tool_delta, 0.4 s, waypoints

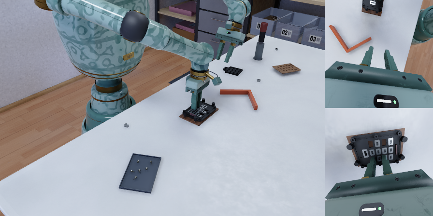R 132 655 1006, -4 100 -6, -54 -8 -84, 19. L 258 546 1204, -29 90 -32, -75 0 67, 32. Base. Camera 1446, 0 55 83, 100 0 0

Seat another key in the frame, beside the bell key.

R500502483 L500500500 B500500500
